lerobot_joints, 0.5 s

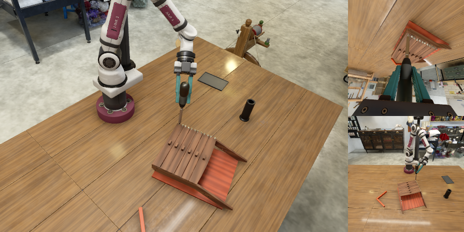R joints -47 10 129 -73 73 113, 307 81 217, 46 -54 -71, 77 64 0, 29. Camera 682 -484 829, -41 56 -72, 75 65 8
{"j1.pos": -47.3, "j2.pos": 10.2, "j3.pos": 128.8, "j4.pos": -73.0, "j5.pos": 72.6, "j6.pos": 112.6, "grip.pos": 37}

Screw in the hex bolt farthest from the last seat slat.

{"j1.pos": -47.5, "j2.pos": 11.3, "j3.pos": 129.4, "j4.pos": -73.3, "j5.pos": 71.3, "j6.pos": 114.7, "grip.pos": 0}
